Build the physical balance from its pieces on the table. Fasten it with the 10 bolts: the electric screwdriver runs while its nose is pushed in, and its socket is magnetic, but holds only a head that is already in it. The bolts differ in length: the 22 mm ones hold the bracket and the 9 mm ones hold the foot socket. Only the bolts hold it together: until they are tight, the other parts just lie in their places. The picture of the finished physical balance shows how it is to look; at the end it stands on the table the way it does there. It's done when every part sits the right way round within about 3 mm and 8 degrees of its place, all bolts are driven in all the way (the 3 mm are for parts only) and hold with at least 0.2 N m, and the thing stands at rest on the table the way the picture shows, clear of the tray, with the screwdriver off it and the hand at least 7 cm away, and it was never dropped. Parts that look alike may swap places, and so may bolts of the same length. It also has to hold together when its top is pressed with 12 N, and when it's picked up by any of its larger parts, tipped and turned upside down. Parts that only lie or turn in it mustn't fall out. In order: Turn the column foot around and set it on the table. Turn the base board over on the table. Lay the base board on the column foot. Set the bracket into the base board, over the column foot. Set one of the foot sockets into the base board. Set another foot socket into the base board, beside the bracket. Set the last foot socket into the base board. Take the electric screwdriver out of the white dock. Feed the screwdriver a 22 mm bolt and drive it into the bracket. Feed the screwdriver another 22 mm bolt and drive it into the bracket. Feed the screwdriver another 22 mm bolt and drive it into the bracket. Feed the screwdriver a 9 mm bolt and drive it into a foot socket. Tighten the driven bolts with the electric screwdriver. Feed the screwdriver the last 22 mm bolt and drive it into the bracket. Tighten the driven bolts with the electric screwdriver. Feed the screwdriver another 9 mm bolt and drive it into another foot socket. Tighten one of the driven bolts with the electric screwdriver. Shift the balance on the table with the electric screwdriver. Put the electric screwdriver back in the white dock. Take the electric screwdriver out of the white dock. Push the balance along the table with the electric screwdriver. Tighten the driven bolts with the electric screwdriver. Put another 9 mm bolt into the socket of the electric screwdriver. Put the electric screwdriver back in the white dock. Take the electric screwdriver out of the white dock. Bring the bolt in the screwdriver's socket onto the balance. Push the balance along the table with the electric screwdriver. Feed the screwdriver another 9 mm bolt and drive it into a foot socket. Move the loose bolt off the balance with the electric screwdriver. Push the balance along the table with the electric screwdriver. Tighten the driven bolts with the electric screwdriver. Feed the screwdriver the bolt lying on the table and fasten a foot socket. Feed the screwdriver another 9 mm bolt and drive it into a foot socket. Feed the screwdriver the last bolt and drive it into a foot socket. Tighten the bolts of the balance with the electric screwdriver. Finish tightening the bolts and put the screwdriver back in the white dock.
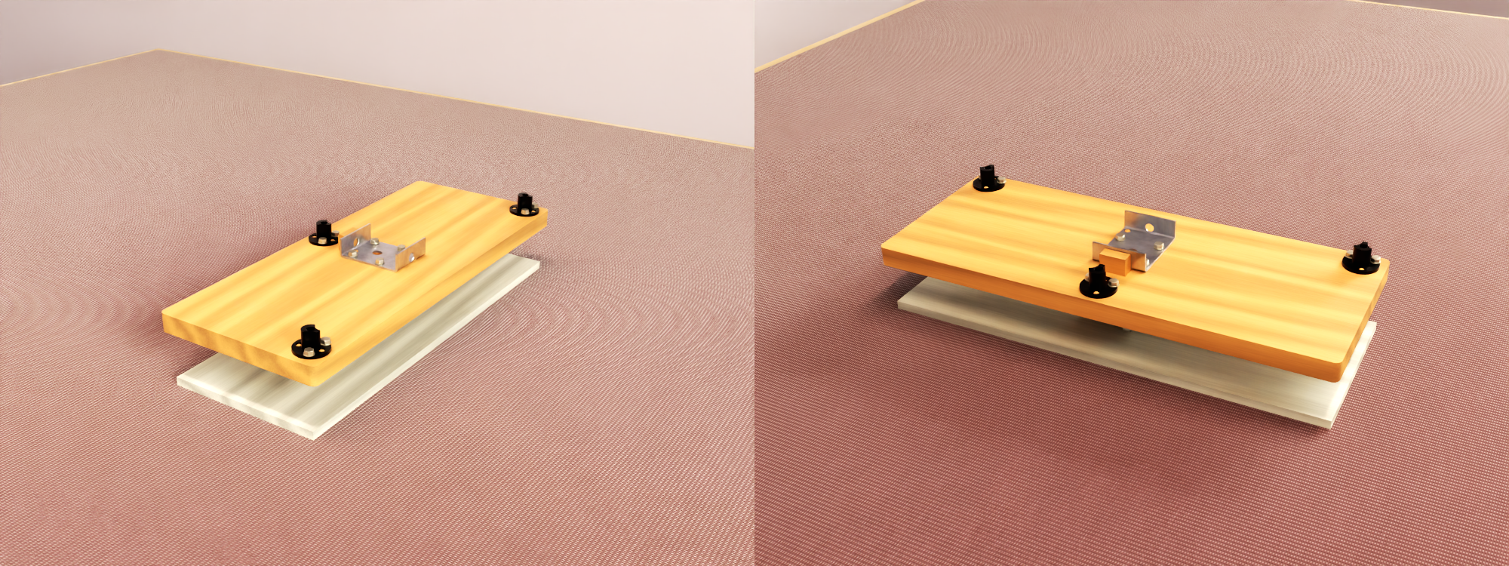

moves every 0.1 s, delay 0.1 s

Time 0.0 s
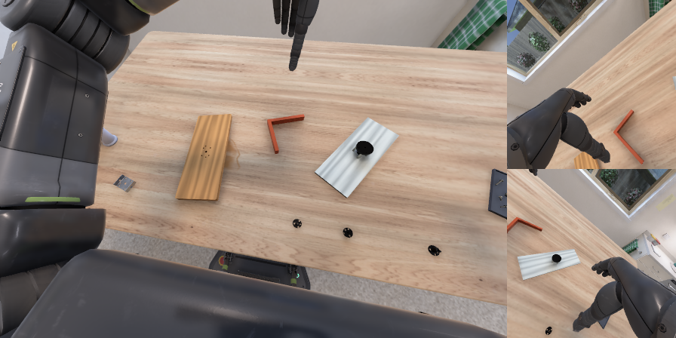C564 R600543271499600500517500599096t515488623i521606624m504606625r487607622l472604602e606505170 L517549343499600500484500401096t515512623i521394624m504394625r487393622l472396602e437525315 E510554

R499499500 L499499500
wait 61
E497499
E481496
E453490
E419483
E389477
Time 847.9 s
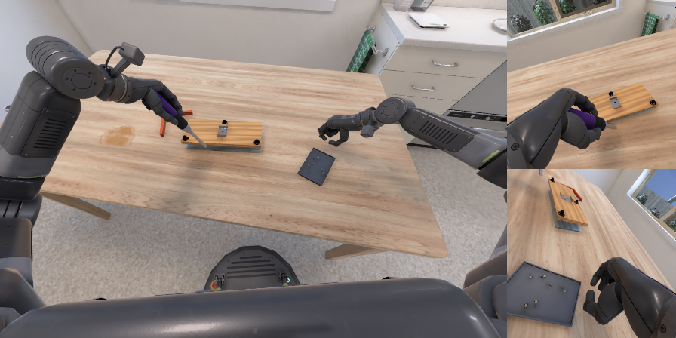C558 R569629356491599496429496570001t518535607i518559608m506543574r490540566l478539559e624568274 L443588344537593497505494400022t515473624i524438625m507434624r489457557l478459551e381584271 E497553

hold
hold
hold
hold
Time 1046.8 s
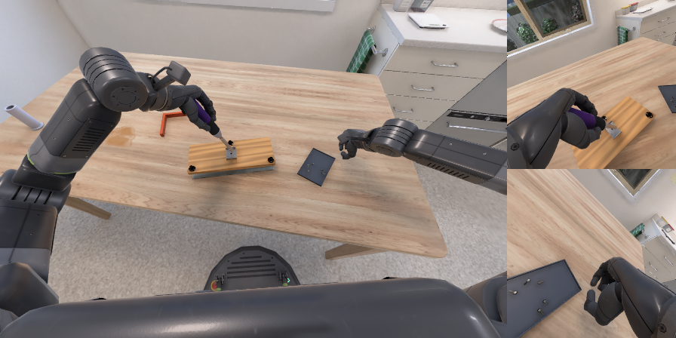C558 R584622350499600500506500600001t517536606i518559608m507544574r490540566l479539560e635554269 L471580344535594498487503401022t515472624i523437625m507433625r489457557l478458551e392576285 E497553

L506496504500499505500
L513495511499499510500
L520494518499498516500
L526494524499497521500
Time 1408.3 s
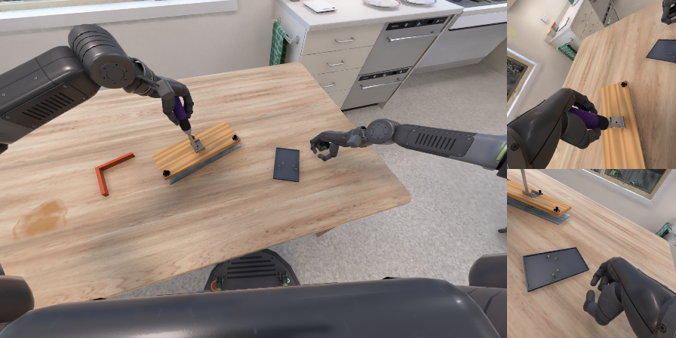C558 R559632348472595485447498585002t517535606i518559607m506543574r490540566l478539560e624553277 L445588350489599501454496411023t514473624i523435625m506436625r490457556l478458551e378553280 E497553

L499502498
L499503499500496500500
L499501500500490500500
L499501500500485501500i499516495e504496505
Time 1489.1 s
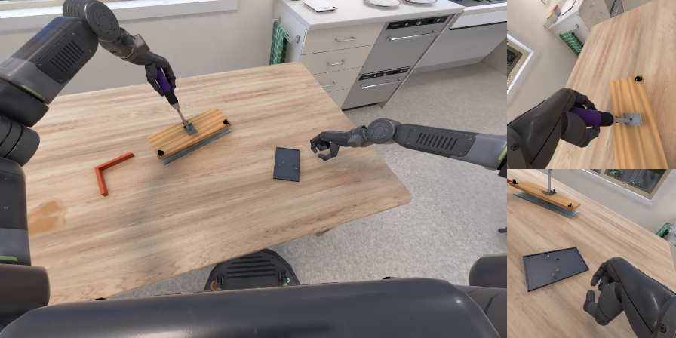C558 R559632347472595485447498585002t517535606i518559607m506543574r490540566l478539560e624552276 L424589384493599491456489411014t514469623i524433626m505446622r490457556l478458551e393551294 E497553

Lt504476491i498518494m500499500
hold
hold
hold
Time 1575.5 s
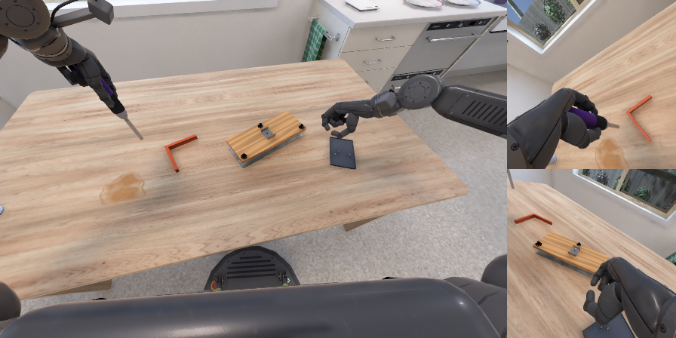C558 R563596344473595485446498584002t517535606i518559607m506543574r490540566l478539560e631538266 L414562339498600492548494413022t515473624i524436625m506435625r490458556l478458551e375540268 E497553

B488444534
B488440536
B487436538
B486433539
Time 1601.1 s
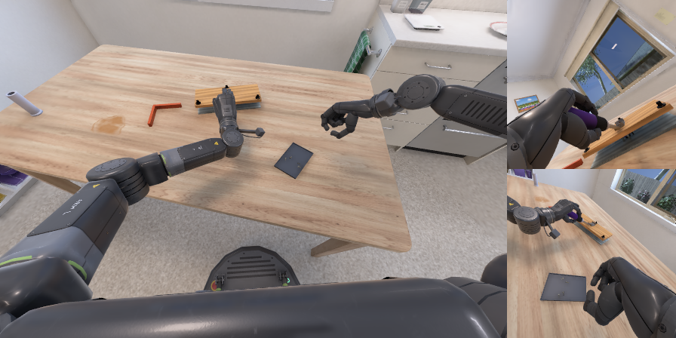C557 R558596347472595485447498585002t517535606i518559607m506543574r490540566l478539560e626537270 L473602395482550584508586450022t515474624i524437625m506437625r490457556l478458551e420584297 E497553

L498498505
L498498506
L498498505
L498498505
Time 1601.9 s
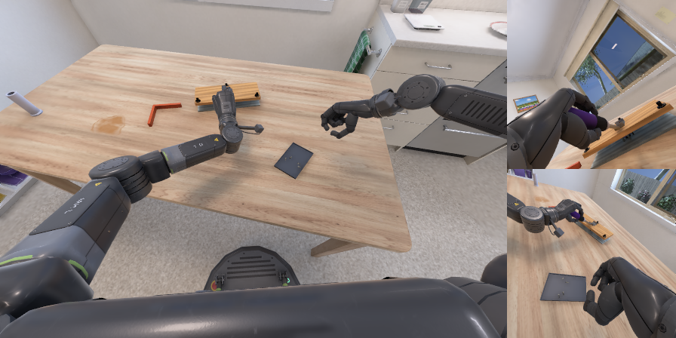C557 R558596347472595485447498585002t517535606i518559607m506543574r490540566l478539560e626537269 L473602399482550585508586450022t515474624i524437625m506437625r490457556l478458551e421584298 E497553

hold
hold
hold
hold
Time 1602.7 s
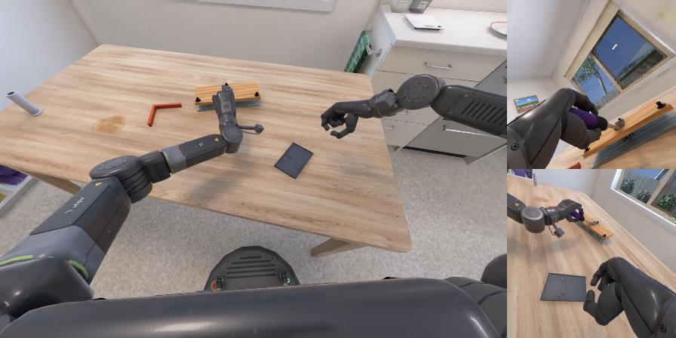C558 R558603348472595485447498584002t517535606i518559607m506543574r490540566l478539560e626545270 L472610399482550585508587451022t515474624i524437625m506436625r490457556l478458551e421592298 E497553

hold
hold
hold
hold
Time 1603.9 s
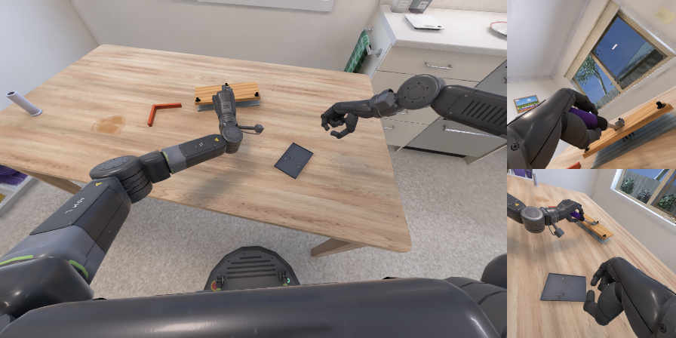C557 R558596347472595485447498585002t517535606i518559607m506543574r490540566l478539560e626537269 L473602399482550585508587451022t515474624i524437625m506436625r490457556l478458551e421584298 E497553

hold
hold
hold
hold
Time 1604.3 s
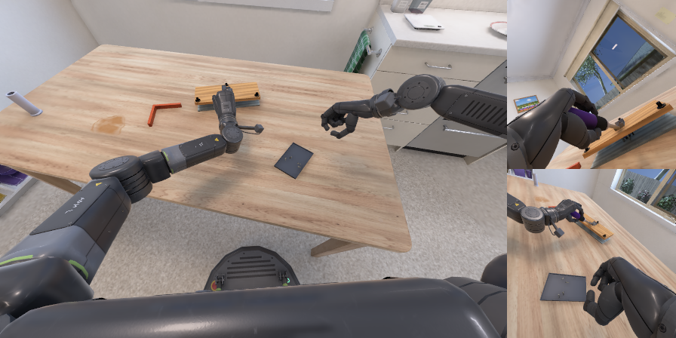C557 R558596347472595485447498585002t517535606i518559607m506543574r490540566l478539560e626537269 L473602399482550585508587451022t515474624i524437625m506436625r490457556l478458551e421584298 E497553

hold
hold
hold
hold
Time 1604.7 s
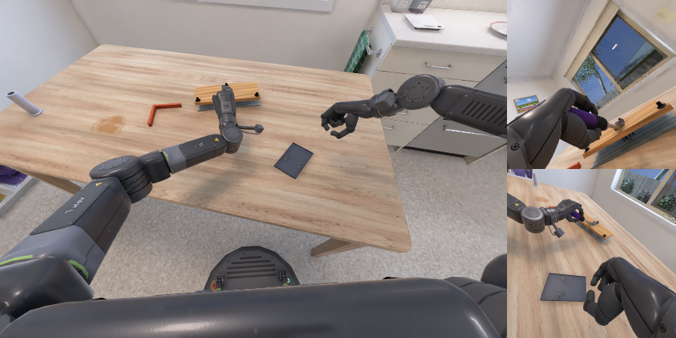C557 R558596347472595485447498585002t517535606i518559607m506543574r490540566l478539560e626537269 L473602399482550585508587451022t515474624i524437625m506436625r490457556l478458551e421584298 E497553

L499498498
L499497496
L500495494
L501492491
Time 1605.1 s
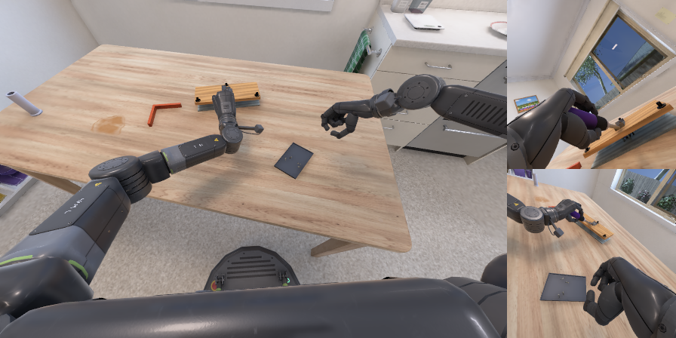C558 R558603348472595485447498584002t517535606i518559607m506543574r490540566l478539560e626545270 L472609398482550585508587451022t515474624i524437625m506436625r490457556l478458551e420592298 E497553

L500488489499500500500e493496501
L499485486498500499500
L496480484494500499500
L492476481490500498500
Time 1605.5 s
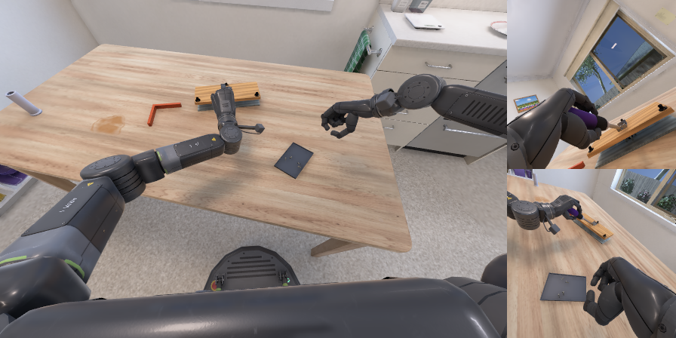C558 R558603347472595485447498584002t517535606i518559607m506543574r490540566l478539560e626545270 L472606394482552584508585449022t515474624i524437625m506436625r490457556l478458551e417590298 E497553

L487471480486499498500e477482500
L485470477483499497500
L485469476481500497500
L485470475480500497500e480475500
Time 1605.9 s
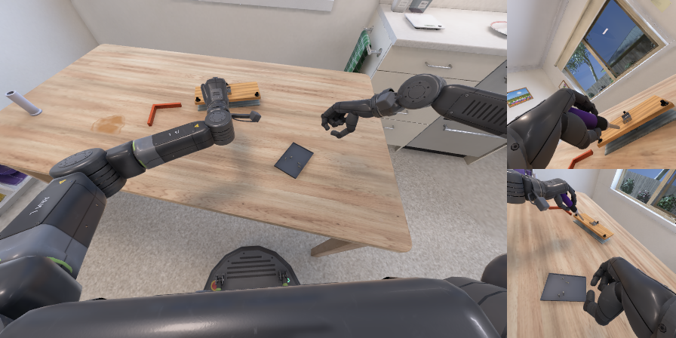C558 R558603347472595485446498584002t517535606i518559607m506543574r490540566l478539560e626545270 L467594384484571569512570430022t515474624i524437625m506436625r490457556l478458551e407583297 E497553

L484471476480500497500
L483472478480500497500
L482475481480500497500
L482476483480500497500
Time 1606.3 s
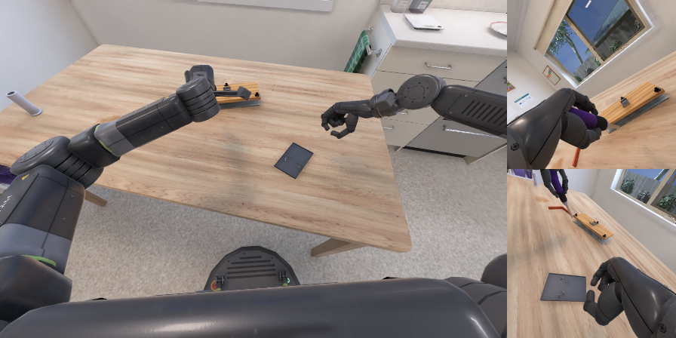C557 R558596347472595485447498585002t517535606i518559607m506543574r490540566l478539560e627537269 L461577375487588546514548413022t515474624i524437625m506436625r490457556l478458551e401566297 E497553

L482477484480500497500t502474491
L483479484481500497500e494478502
L482481485481500497500
L482483485481500497500i498511496
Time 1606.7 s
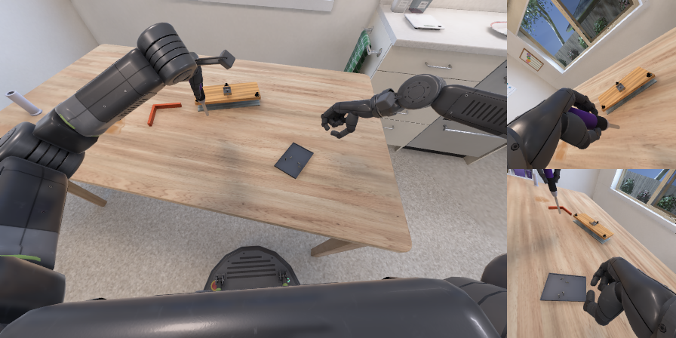C558 R558596347472595485447498585002t517535606i518559607m506543574r490540566l478539560e627537269 L455571368491597524515525405022t515474624i524437625m506436625r490457556l478458551e399559297 E497553

L483485487482499497500
L485488488484499497500
L488491491488500498500
L491493493492500499500
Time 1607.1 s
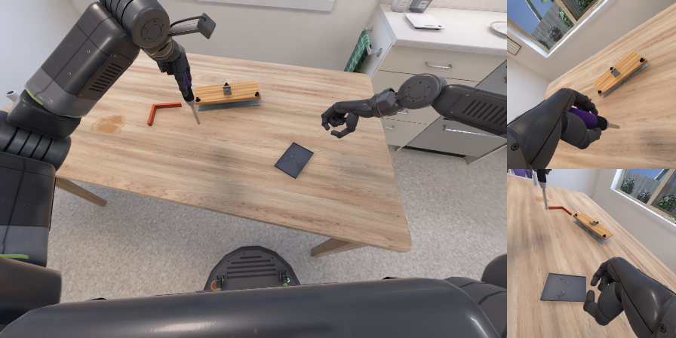C558 R558603348472595485447498584002t517535606i518559607m506543574r490540566l478539560e626545270 L449573363495600500517501401022t515474624i524436625m506436625r490457556l478458551e397561298 E497553

L495495495496500500500
L498497497498500500500
L499498499
hold
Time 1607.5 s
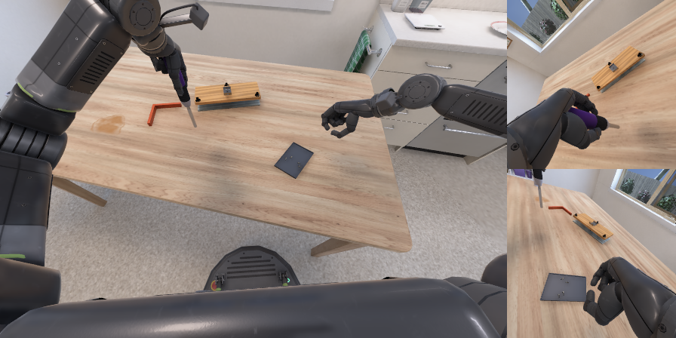C558 R558603347472595485447498584002t517535606i518559607m506543574r490540566l478539560e626545270 L447572361495600494517495402022t515474624i524436625m506436625r490457556l478458551e397559298 E497553

hold
hold
B502503496
B507511485
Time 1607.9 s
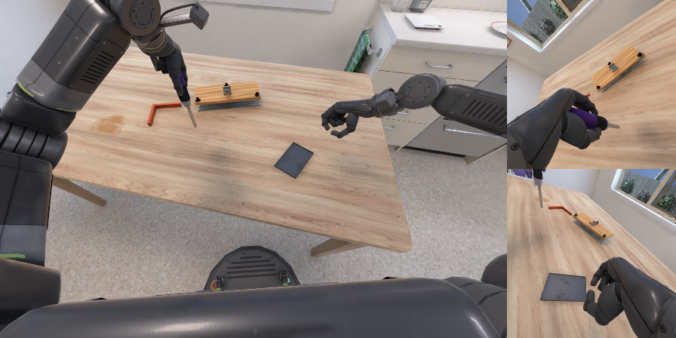C558 R558603347472595485447498585002t517535606i518559607m506543574r490540566l478539560e626545270 L447572362495600494517495402022t515474624i524436625m506436625r490457556l478458551e397559298 E497553

B516522469
B524533453
B530542441
B534547435
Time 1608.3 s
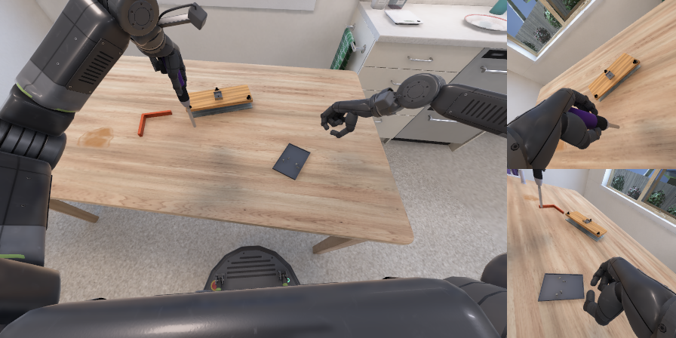C557 R557598350472595486448498586002t517535606i518559607m506543574r490540566l478539560e624540273 L446567366495600495514496401022t515474624i524436625m506436625r490457556l478458551e395555300 E497553

B537549431
B536547432
Lm500509496 B532543437
B527536448
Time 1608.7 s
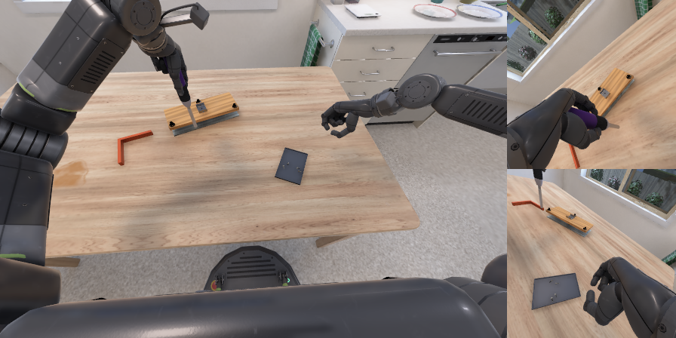C557 R561601349472595486450498587002t517535606i518559607m506543574r490540566l478539560e627542269 L451570368495600494513495401022t515473624i524436625m506436625r490457556l478458551e399557305 E497553

B520528461
B511517477
hold
hold
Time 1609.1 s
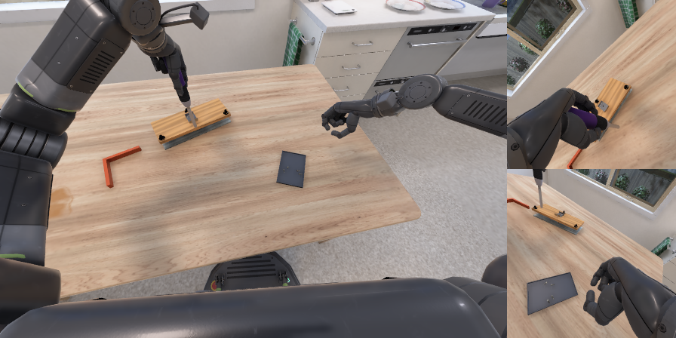C558 R561599345473595485447498585002t517535606i518559607m506543574r490540566l478539560e630541267 L450569360495600494516495401022t515473624i524436625m506436625r490457556l478458551e401555295 E497553

hold
hold
hold
hold
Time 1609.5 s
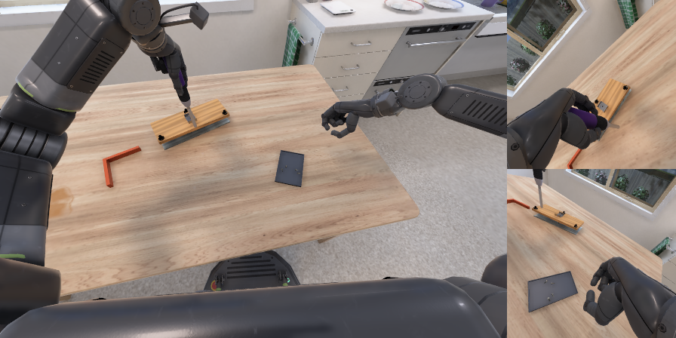C558 R559598346472595485447498585002t517535606i518559607m506543574r490540566l478539560e627540269 L448567361495600494516495401022t515473624i524436625m506436625r490457556l478458551e398554297 E497553

hold
hold
hold
hold
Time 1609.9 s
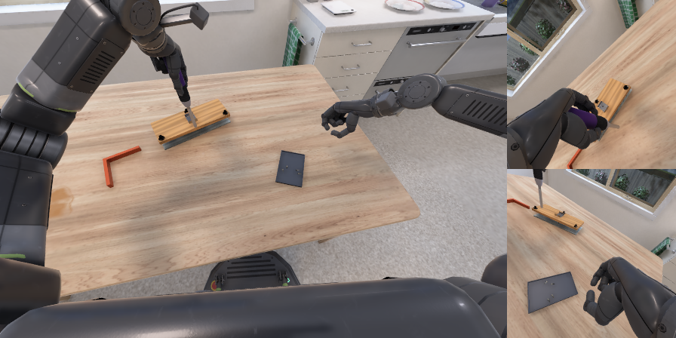C558 R559599348472595485447498585002t517535606i518559607m506543574r490540566l478539560e628541270 L449568362495600494516495401022t515473624i524436625m506436625r490457556l478458551e398555299 E497553

hold
hold
hold
hold
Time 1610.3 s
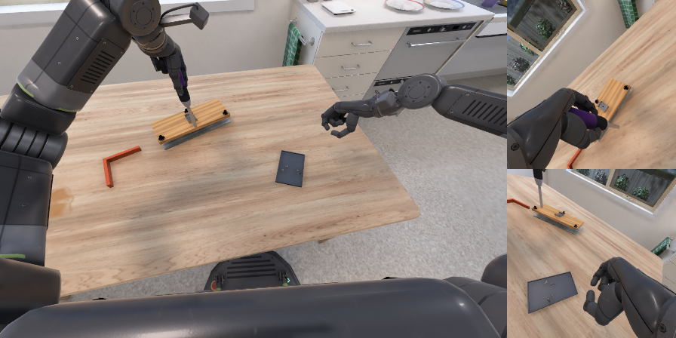C558 R559599348472595485447498585002t517535606i518559607m506543574r490540566l478539560e628541270 L449568362495600494516495401022t515473624i524436625m506436625r490457556l478458551e398555299 E497553

hold
hold
hold
hold
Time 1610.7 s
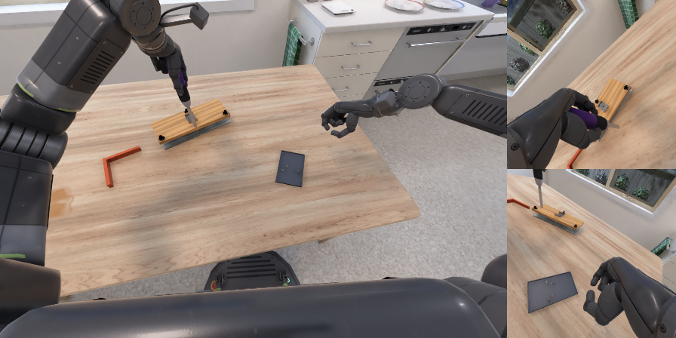C558 R559599348472595485447498585002t517535606i518559607m506543574r490540566l478539560e628541270 L449568362495600494516495401022t515473624i524436625m506436625r490457556l478458551e398555299 E497553

hold
hold
hold
hold
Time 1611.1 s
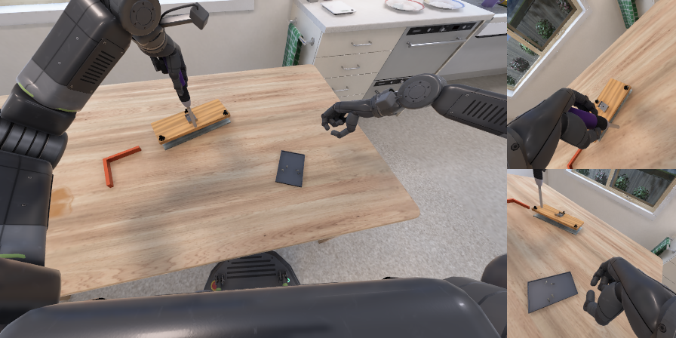C558 R559599348472595485447498585002t517535606i518559607m506543574r490540566l478539560e628541270 L449568362495600494516495401022t515473624i524436625m506436625r490457556l478458551e398555299 E497553

hold
hold
hold
hold
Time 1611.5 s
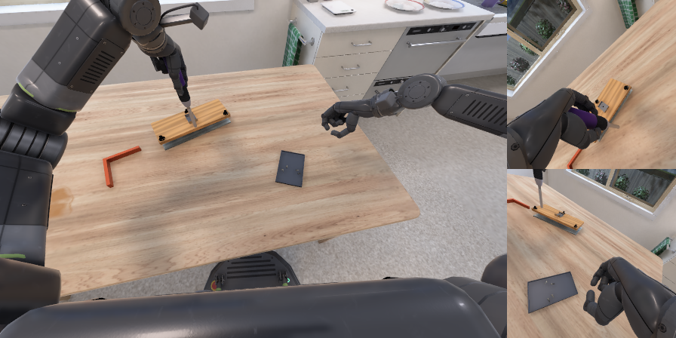C558 R559599348472595485447498585002t517535606i518559607m506543574r490540566l478539560e628541270 L449568362495600494516495401022t515473624i524436625m506436625r490457556l478458551e398555299 E497553

hold
hold
hold
hold
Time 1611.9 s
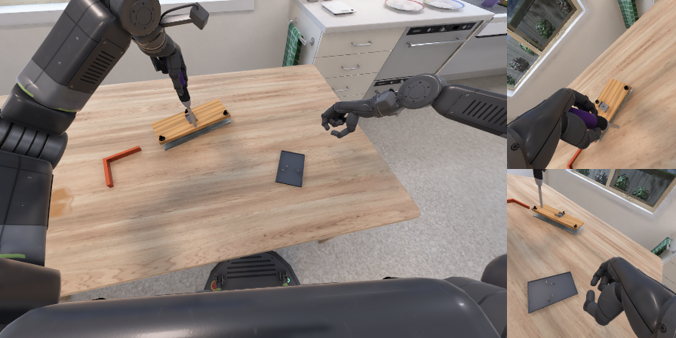C558 R559599348472595485447498585002t517535606i518559607m506543574r490540566l478539560e628541270 L449568362495600494516495401022t515473624i524436625m506436625r490457556l478458551e398555299 E497553

hold
hold
hold
hold
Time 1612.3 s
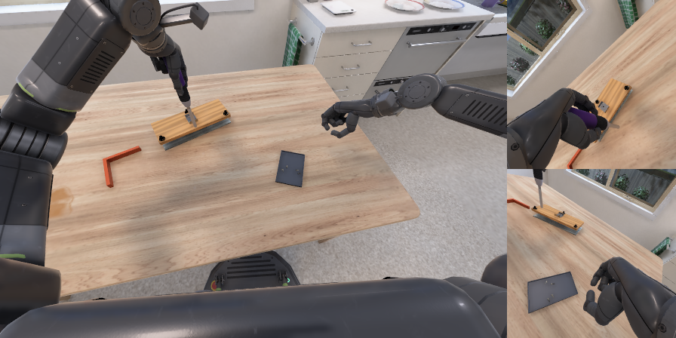C558 R559599348472595485447498585002t517535606i518559607m506543574r490540566l478539560e628541270 L449568362495600494516495401022t515473624i524436625m506436625r490457556l478458551e398555299 E497553

hold
hold
hold
hold
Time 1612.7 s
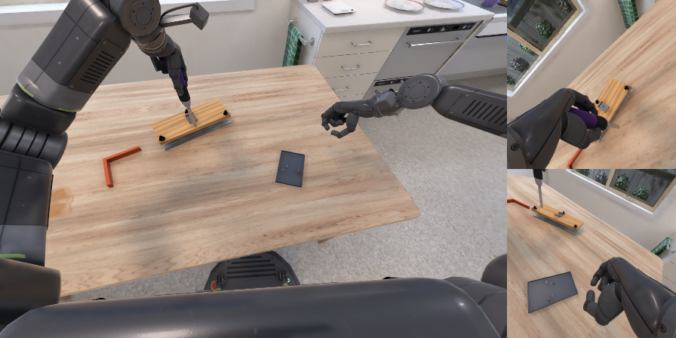C558 R559599348472595485447498585002t517535606i518559607m506543574r490540566l478539560e628541270 L449568362495600494516495401022t515473624i524436625m506436625r490457556l478458551e398555299 E497553

hold
hold
hold
hold
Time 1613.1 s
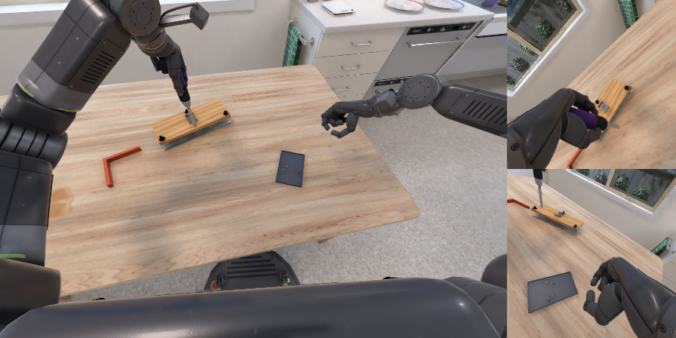C558 R559599348472595485447498585002t517535606i518559607m506543574r490540566l478539560e628541270 L449568362495600494516495401022t515473624i524436625m506436625r490457556l478458551e398555299 E497553

hold
hold
hold
hold
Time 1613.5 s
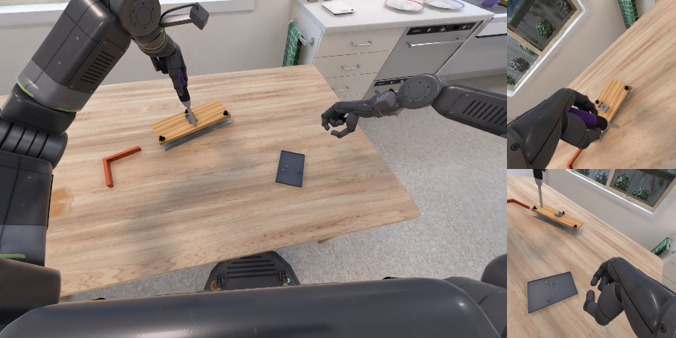C558 R559599348472595485447498585002t517535606i518559607m506543574r490540566l478539560e628541270 L449568362495600494516495401022t515473624i524436625m506436625r490457556l478458551e398555299 E497553

L499498499
L497500502
L494502507500499500500
L488506515500498500500
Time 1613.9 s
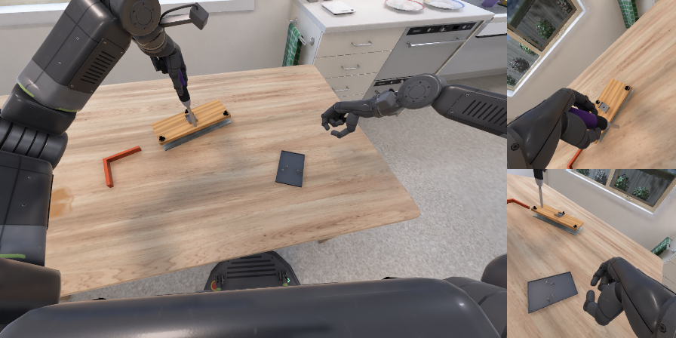C558 R559599348472595485447498585002t517535606i518559607m506543574r490540566l478539560e628541270 L448568363495600494516495401022t515473624i524436625m506436625r490457556l478458551e398555299 E497553

L483509522500497500500
L480512528500496500500
L478514532500495500500
L478515533500495500500
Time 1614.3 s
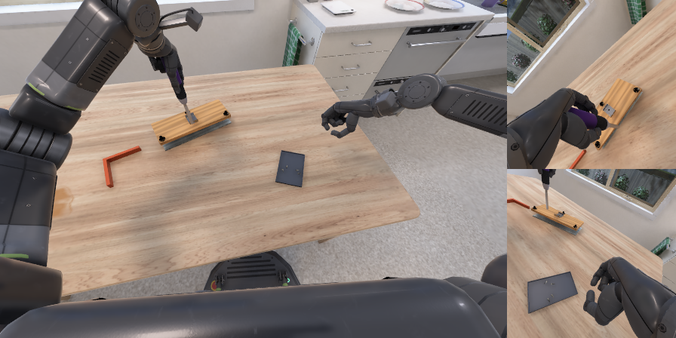C558 R559599348472595485447498585002t517535606i518559607m506543574r490540566l478539560e628541270 L442573373495600493521494402022t515473624i524436625m506436625r490457556l478458551e399556299 E497553

L480515531500496500500
L484513525
L487510518501498500500
L492507510
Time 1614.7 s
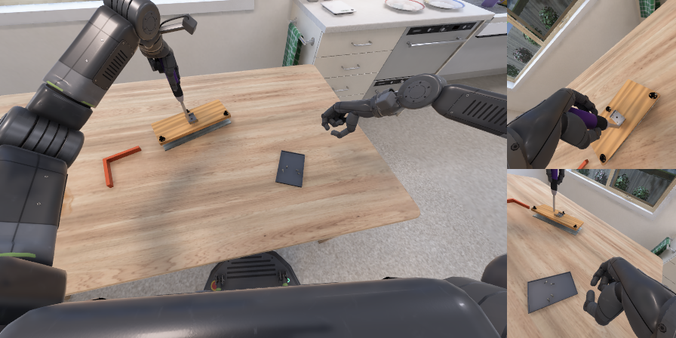C558 R559599348472595485447498585002t517535606i518559607m506543574r490540566l478539560e628541270 L435580385495600492525493403022t515473624i524436625m506436625r490457556l478458551e403557301 E497553

L496503504
L499501500
hold
hold
